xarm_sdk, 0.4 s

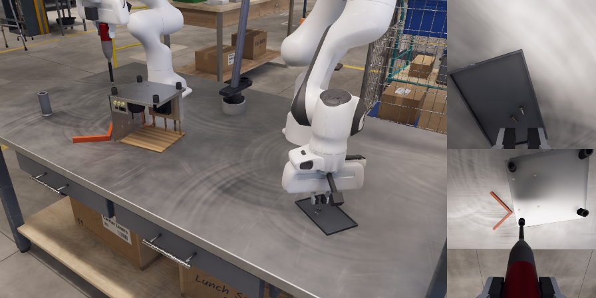R 479 -163 1149, 0 -1 -100, 0 100 -1, 34. L 464 584 817, 1 0 -100, 66 -75 1, 12. Camera 1266 853 1408, -71 -51 -48, -58 81 0
right.set_servo_cartesian([479.3, -162.6, 1149.2, -179.7, -0.1, -179.9])
right.set_gripper_position(362)
left.set_servo_cartesian([463.6, 583.6, 816.8, 179.6, -0.1, 41.6])
left.set_gripper_position(124)

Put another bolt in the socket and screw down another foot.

right.set_servo_cartesian([479.4, -162.4, 1150.0, -179.7, -0.1, -179.9])
right.set_gripper_position(3)
left.set_servo_cartesian([463.7, 584.6, 800.9, 180.0, -0.3, 40.9])
